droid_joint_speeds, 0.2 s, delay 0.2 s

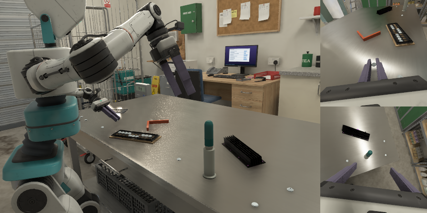R joints 107 63 -79 109 -97 108 45, 471 -367 321, 31 -22 -92, -8 -97 21, 128. L joints 126 129 -143 107 -65 50 -77, 345 407 36, 59 -54 -60, -67 -74 0, 18. Torso joints 330. Base. Camera 165 -1086 472, 29 92 -25, 95 -31 -6

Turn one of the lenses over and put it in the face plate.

[-0.04, 0.03, -0.02, 0.04, -0.03, -0.05, 0.02, 0.00, -0.43, -1.33, 0.35, 0.20, -1.07, 0.69, 1.77, 0.90, 0.024, 0.000, 0.000, 0.00]
